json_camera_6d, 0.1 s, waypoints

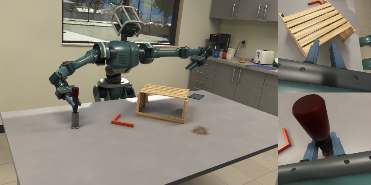R -334 62 1315, 64 67 -38, -63 17 -76, 29. L 351 -172 1750, -75 61 -26, -51 -28 81, 26. Base. Camera 589, 8 -96 -28
{"right": {"position": [-0.334, 0.062, 1.315], "rotation": [0.445, -0.722, -0.530, -0.631, 0.167, -0.758], "gripper": 0.029}, "left": {"position": [0.351, -0.172, 1.750], "rotation": [-0.426, -0.741, -0.519, -0.512, -0.275, 0.814], "gripper": 0.026}, "base": [0.000, 0.000, 0.000]}

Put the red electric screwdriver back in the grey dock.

{"right": {"position": [-0.335, 0.068, 1.317], "rotation": [0.447, -0.724, -0.524, -0.625, 0.166, -0.763], "gripper": 0.000}, "left": {"position": [0.351, -0.172, 1.750], "rotation": [-0.427, -0.744, -0.515, -0.511, -0.272, 0.815], "gripper": 0.026}, "base": [0.000, 0.000, 0.000]}
